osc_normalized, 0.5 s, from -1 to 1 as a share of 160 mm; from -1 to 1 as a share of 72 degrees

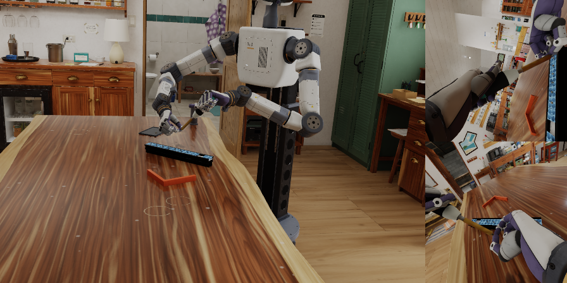R 571 -47 88, -22 82 -52, 97 25 0, 0, tips 19 40 106, 19 53 107, 7 45 63, -10 43 56, -22 42 51. L 587 78 197, 82 22 -53, -53 64 -55, 0, tips 66 -96 78, 21 -32 80, 6 -26 64, -11 -25 55, -27 -28 49. Base. Camera 1831 1252 574, -72 -64 -28, -67 74 5

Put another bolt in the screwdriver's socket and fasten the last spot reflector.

[-0.004, -0.002, -0.002, 0.000, 0.000, 0.000, 0.72, -0.006, -0.140, 0.019, -0.017, 0.145, 0.017, 0.000, -0.006, 0.032, 0.001, -0.010, 0.015, 0.003, -0.011, 0.013, 0.000, 0.000, 0.000, 0.000, 0.000, 0.000, 1.00, 0.000, 0.000, 0.000, 0.000, 0.000, 0.000, 0.000, 0.000, 0.000, 0.000, 0.000, 0.000, 0.000, 0.000, 0.000, 0.000, 0.000, 0.000]
